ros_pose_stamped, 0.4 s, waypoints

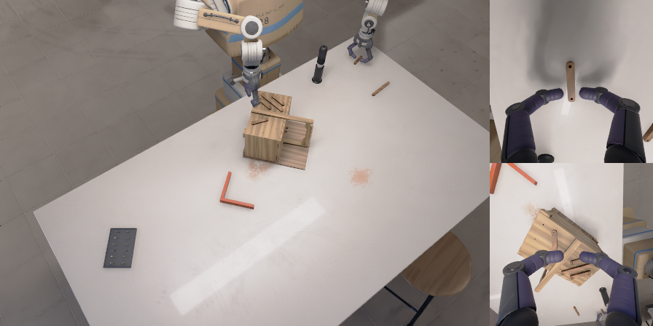R 387 -323 1010, 1 0 -100, -96 28 -1, 22, tips 0 -19 130, 0 19 131. L 313 383 771, 0 0 -100, 97 25 0, 22, tips 0 19 130, 0 -19 131. Base. Camera 1189 -945 2135, -44 33 -84, 59 81 0
right_pose: {position: {x: 0.3866, y: -0.3230, z: 1.0102}, orientation: {x: -0.601, y: 0.799, z: -0.001, w: 0.004}}
right_gripper: {position: 0.0217}
right_thumb: {thumb_x: 0.0000, thumb_y: -0.0191, thumb_z: 0.1295}
right_index: {index_x: 0.0000, index_y: 0.0192, index_z: 0.1306}
left_pose: {position: {x: 0.3130, y: 0.3830, z: 0.7714}, orientation: {x: 0.612, y: 0.791, z: 0.003, w: 0.000}}
left_gripper: {position: 0.0218}
left_thumb: {thumb_x: 0.0000, thumb_y: 0.0194, thumb_z: 0.1298}
left_index: {index_x: 0.0000, index_y: -0.0190, index_z: 0.1306}
base: {forward: 0.0000, left: 0.0000, turn_left: 0.000}

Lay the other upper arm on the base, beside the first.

right_pose: {position: {x: 0.3867, y: -0.3231, z: 1.0102}, orientation: {x: -0.601, y: 0.799, z: -0.001, w: 0.004}}
right_gripper: {position: 0.0219}
right_thumb: {thumb_x: 0.0000, thumb_y: -0.0192, thumb_z: 0.1295}
right_index: {index_x: 0.0000, index_y: 0.0193, index_z: 0.1305}
left_pose: {position: {x: 0.3105, y: 0.3856, z: 0.7652}, orientation: {x: 0.609, y: 0.793, z: 0.003, w: 0.004}}
left_thumb: {thumb_x: 0.0000, thumb_y: 0.0197, thumb_z: 0.1298}
left_index: {index_x: 0.0000, index_y: -0.0190, index_z: 0.1305}
